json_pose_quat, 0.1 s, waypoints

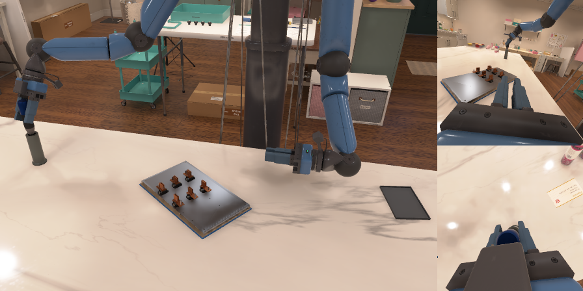R 434 -703 174, 51 -11 -85, -26 -97 -3, 35. L 382 81 122, 1 -100 0, -100 -1 0, 14. Camera 1369 166 747, -83 -20 -52, -24 97 0
{"right": {"position": [0.434, -0.703, 0.174], "rotation": [0.023, 0.953, -0.128, 0.272], "gripper": 0.035}, "left": {"position": [0.382, 0.081, 0.122], "rotation": [0.498, 0.504, -0.498, 0.500], "gripper": 0.014}}

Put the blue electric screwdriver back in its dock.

{"right": {"position": [0.434, -0.703, 0.172], "gripper": 0.000}, "left": {"position": [0.381, 0.081, 0.122], "rotation": [0.496, 0.505, -0.500, 0.499]}}
